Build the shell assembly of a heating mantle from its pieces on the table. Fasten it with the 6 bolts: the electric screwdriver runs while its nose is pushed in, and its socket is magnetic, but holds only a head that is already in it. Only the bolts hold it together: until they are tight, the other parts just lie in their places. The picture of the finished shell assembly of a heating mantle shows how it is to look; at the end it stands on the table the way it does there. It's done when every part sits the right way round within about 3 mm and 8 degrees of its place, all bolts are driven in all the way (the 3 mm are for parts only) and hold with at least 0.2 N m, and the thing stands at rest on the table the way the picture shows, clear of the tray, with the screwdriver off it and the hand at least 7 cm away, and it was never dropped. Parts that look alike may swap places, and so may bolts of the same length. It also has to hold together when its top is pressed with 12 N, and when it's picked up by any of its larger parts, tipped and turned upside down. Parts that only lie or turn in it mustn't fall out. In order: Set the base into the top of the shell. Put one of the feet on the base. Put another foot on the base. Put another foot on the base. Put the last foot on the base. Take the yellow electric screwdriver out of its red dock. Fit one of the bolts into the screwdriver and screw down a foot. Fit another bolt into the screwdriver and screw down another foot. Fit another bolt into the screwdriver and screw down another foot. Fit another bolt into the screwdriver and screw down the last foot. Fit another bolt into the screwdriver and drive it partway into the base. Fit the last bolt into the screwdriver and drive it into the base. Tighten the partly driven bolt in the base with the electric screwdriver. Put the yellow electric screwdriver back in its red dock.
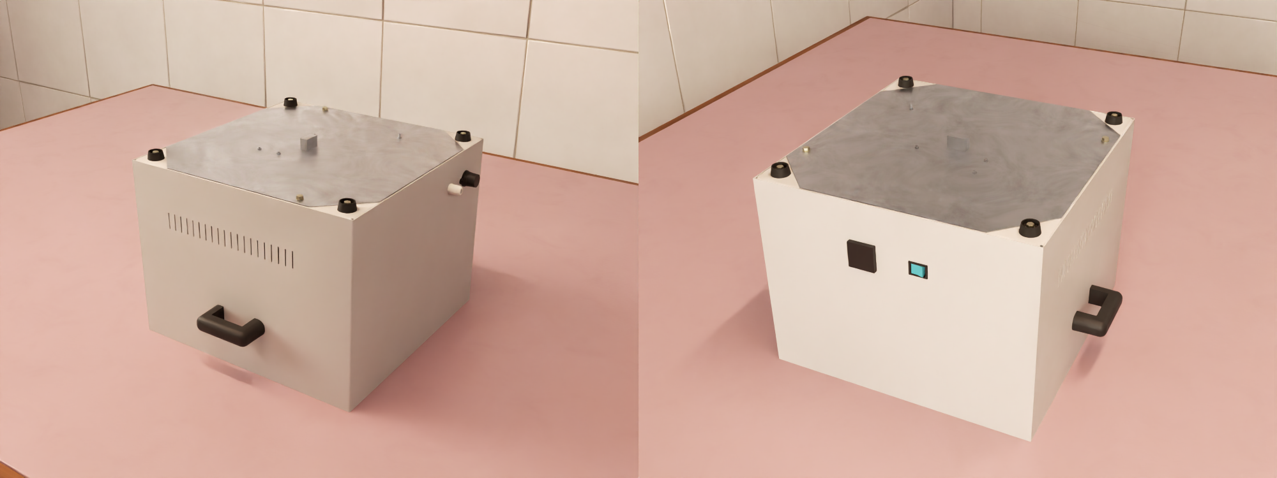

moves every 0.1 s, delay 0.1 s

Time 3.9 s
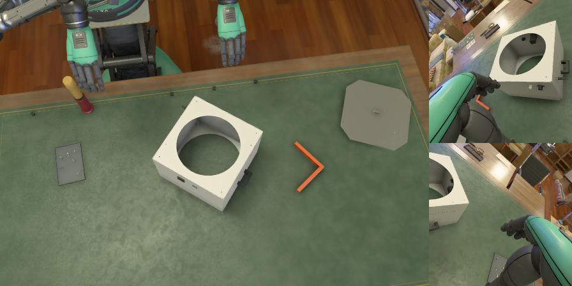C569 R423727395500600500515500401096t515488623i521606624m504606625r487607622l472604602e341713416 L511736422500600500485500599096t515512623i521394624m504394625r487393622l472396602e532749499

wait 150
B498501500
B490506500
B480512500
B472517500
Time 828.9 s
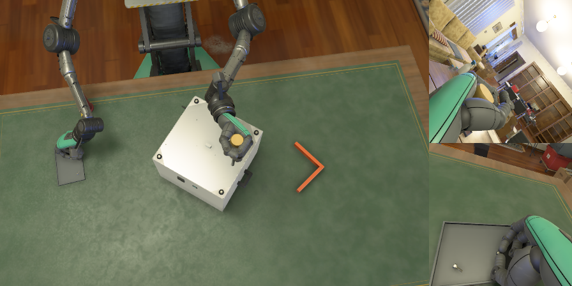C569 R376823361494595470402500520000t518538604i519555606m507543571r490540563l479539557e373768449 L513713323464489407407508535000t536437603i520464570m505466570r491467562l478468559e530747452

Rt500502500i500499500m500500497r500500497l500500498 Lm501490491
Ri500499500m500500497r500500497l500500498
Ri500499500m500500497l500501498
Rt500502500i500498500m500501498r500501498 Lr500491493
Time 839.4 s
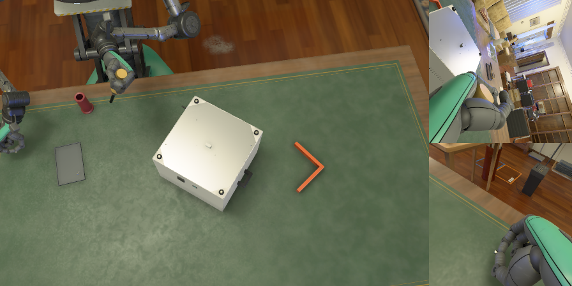C569 R335811365517594471411502454000t518540606i519553608m506544566r490542559l478541553e293772456 L433738380481479404411463526000t536437603i520464570m505466569r491467562l478468559e474782477

R532506520499472498500 L497552500503496520500
R532507520499471498500 L497551499503496520500e484515518
R532508520498471498500 L497551500503495520500
R532508520498472498500 L498552500503495520500e487511518
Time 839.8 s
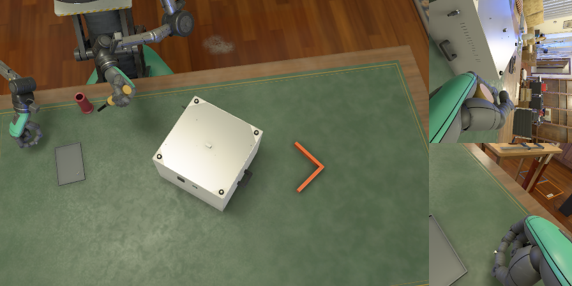C569 R349814374530593479437502422000t518540606i519553608m506544566r490542559l478541553e286770461 L432760380494478403424438519000t536437603i520464570m505466569r491467562l478468559e467788485

R532508519499472499500 L497553500503496521500
R533507519499471499500 L498553500503496521500r500491493
R534508519499471498500 L497553500503496521500e488507515
R534507518498472498500 L496552499503496520500
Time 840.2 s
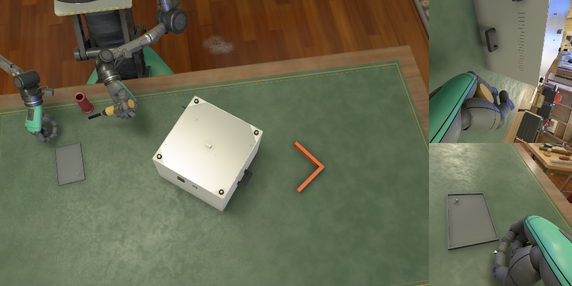C569 R364817383537592491474502403000t518540606i519553608m506544566r490542559l478541553e283767463 L431782380507480402445418513000t536437603i520464570m505466569r491467563l478468559e461792492

R531507516498474498500 L494548499502497518500
R527510515499476498500e499495494 L491542499502497515500
R518511510499483499500 L490531500502498510500
R507511504 L490519500
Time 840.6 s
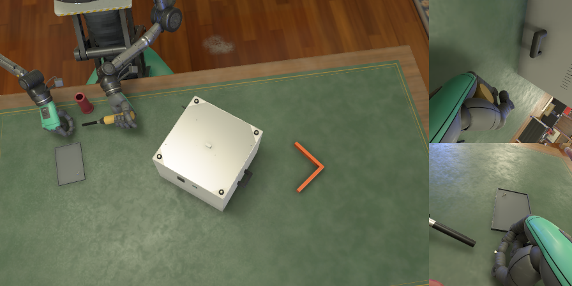C569 R374820390540592502505500400000t518540606i519553608m506544566r490542559l478541553e283766462 L429799379515483403462408511000t536437603i520464570m505466569r491467563l478468559e456793495

R501508501500498499500 L494509500
L497502500
hold
L500499500501501501500
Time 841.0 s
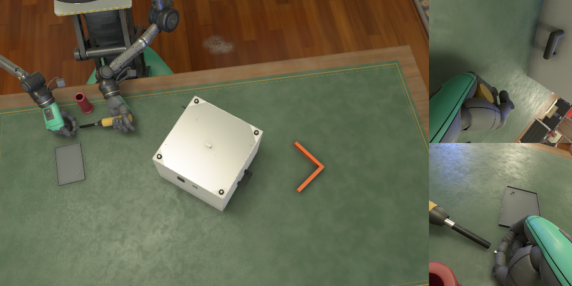C569 R375823391541591503509500400000t518540606i519553608m506544566r490542559l478541553e283767462 L426803379515484402463408510000t536437603i520464570m505466569r491467563l478468559e454794495

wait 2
Rt500502499
hold
L500499501500500501500
Rt500503499
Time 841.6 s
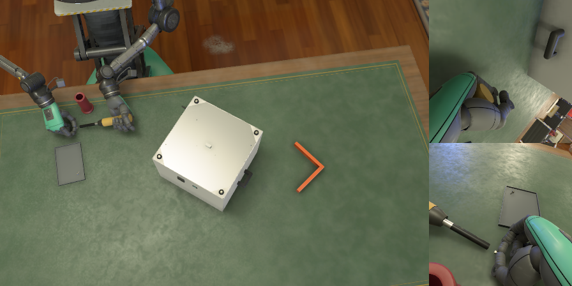C569 R375823390541591503508500400000t518540606i519553608m506544566r490542559l478541553e283766462 L426803379514484402464407510000t536437603i520464570m505466569r491467563l478468559e454794495

L500499500
Li501492487e502500497
hold
Ri501497498
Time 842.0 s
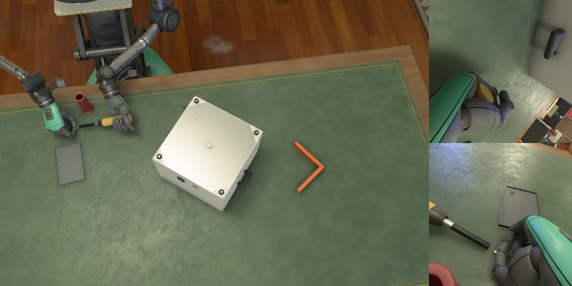C569 R375823390541591503508500400000t518540606i519553608m506544566r490542559l478541553e283767462 L426803379514484402464407510000t536437603i520464570m505466569r491467563l478468559e455794495

hold
R500500500
R500501500i500497498
R500503500
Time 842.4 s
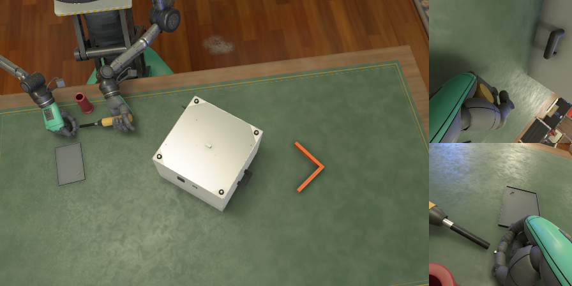C569 R375823390541591503508500400000t518540606i520553608m506544566r490542559l478541553e283767462 L426803379514484402464407510000t536437603i520464570m505466569r491467563l478468559e455794495

R500504500
R500503500
R500499500
Lm500489492
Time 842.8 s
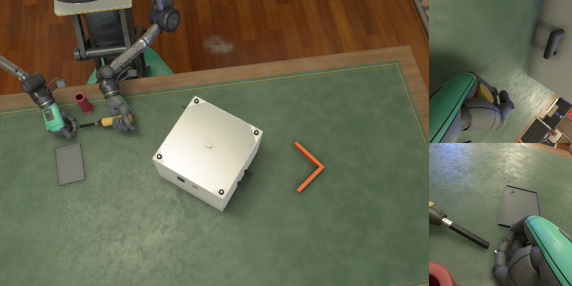C569 R375824390541591503508500400000t518540606i519553608m506544566r490542559l478541553e284767462 L426803379514484402464407510000t536437603i520464570m505466569r491467563l478468559e455794495

hold
R500500501 Ll501492490
hold
hold
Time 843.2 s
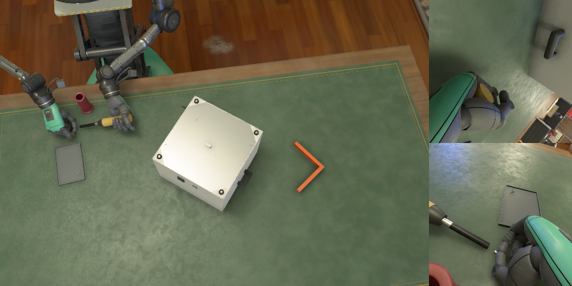C569 R375824390541591503508500400000t518540606i519553608m506544566r490542559l478541553e284767462 L426803379514484402464407510000t536437603i520464570m506465570r491467563l478468559e455794495

hold
hold
hold
Lm499490491
hold
hold
hold
Lm500490491l500492490
hold
hold
hold
hold
hold
hold
Lr499492492
hold
hold
hold
hold
Lr500491494
hold
Lm500490491
Lr499491495
hold
hold
Lr500490495
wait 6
Lr499490495
Li501492486
hold
Ll500493490
hold
hold
hold
hold
hold
L499500500
L499502500
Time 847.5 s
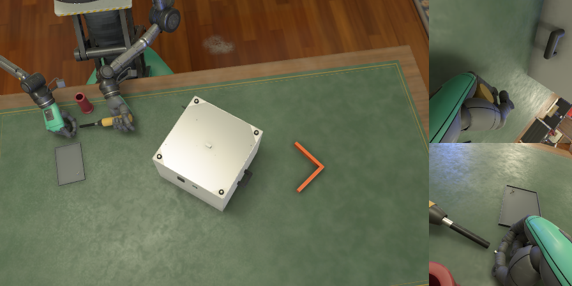C569 R375824390541591503508500400000t518540606i519553608m506544566r490542559l478541553e284767462 L426803379514484402464407510000t536437603i520464570m505466570r491467562l478468559e455794495

L498503500
L498504500
L498503500
R500499500
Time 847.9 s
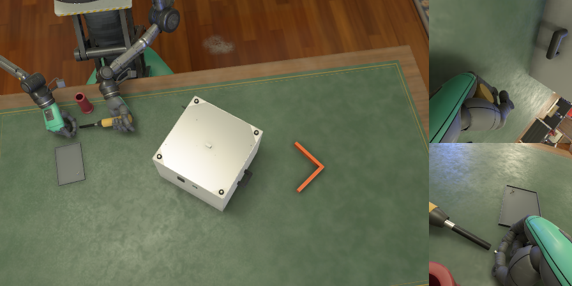C569 R375824390541591503508500400000t518540606i519553608m506544566r490542559l478541553e284767462 L426805379514484402464407510000t536437603i520464570m505466570r491467562l478468559e454794495

L499500500
L500500500l501492489
L500501500r499490496
hold
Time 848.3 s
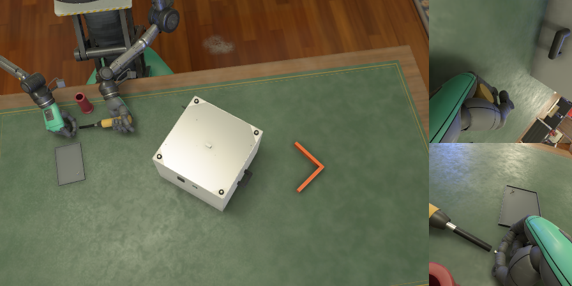C569 R375824390541591503508500400000t518540606i519553608m506544566r490542559l478541553e284767462 L425805379514484402464407510000t536437603i520464570m505466570r491467562l478468559e454794495

Rt500503498 L500501500m501490491
hold
L500501500r499491494
R500499500 L500499500m500490491
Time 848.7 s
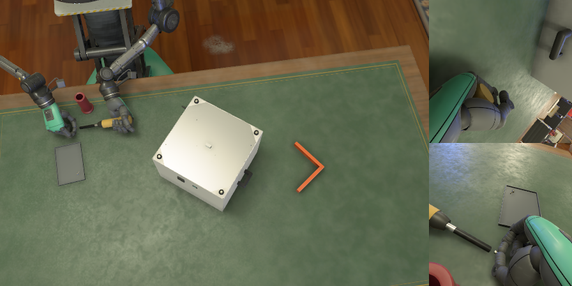C569 R375824390541591503508500400000t518540606i519553608m506544566r490542559l478541553e284767462 L425806379514484402464407510000t536437603i520464570m506466570r491467563l478468559e454794495

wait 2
Lr499491494
Ll500492490
Lr499491493
L500499501m499490491
R500501500
R500502500m500500499
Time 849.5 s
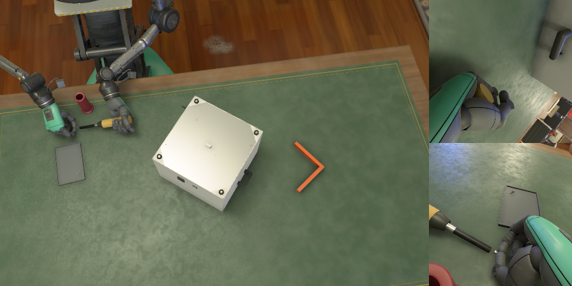C569 R375824390541591503508500400000t518540606i519553608m506544566r490542559l478541553e284767462 L425806379514484402464407510000t536437603i520464570m505466569r490467563l478468559e454794495

Rr500500499l501500499
Lr500491493
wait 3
Rt500506497i501495497
Rt500507496i501494497m500500499r500501499l500500499 Lm500490491
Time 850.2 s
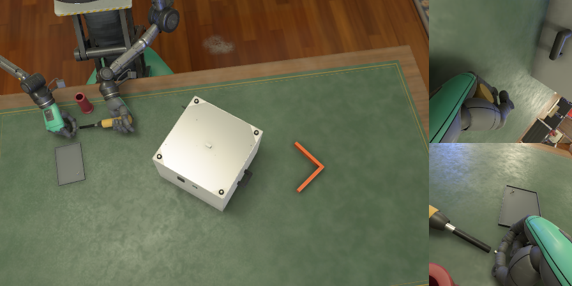C569 R375824390541591503508500400000t518540606i519553607m506544565r490542558l479541552e284767462 L426806379514484402464407510000t536437603i520464570m505466569r491467563l478468559e454794495

Rm500500498r500501498
Rl500501499
Rm500501498
hold
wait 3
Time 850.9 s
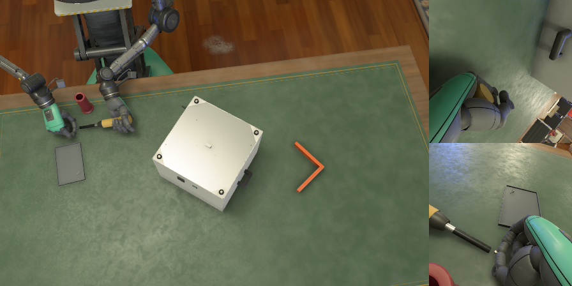C569 R375824390541591503508500400000t518540606i519553608m507545563r490543556l478542551e284767462 L426806379514484402464407510000t536437603i520464570m505466569r491467563l478468559e454794495

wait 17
Ll501492491
hold
hold
hold
hold
hold
hold
hold
Ll500492490
hold
Lr500491492
hold
hold
hold
Lm501490491r499491494
hold
hold
Lr499491495
Lm500490491
Lr499490495
hold
hold
Lm499490491
L500499499
L499499498
L498499498r500490495
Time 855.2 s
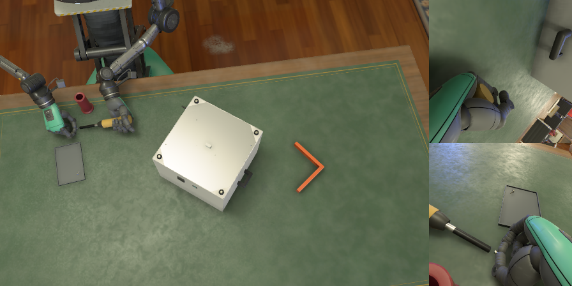C569 R375824390541591503508500400000t518540606i519553608m507545563r490543556l478542551e284767462 L425806379514484402464407510000t536437603i520464570m505466570r491467562l478468559e454794495

L497499499
L496499500l500493490
L495500500
L495500500m500490491
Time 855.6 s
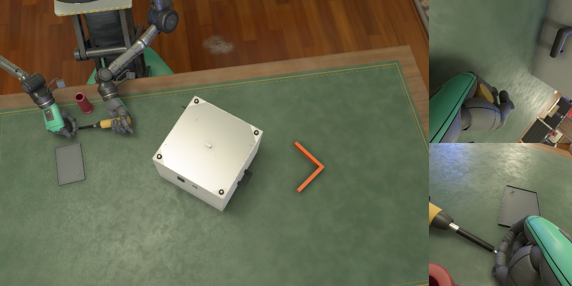C569 R375824390541591503508500400000t518540606i519553608m507545563r490543556l478542551e284767462 L424806378514484402464407510000t536437603i520464570m505466570r491467562l478468559e453794494

L495500500
L495500500r499490496
R500501501 L494500499500499501500
L493500499
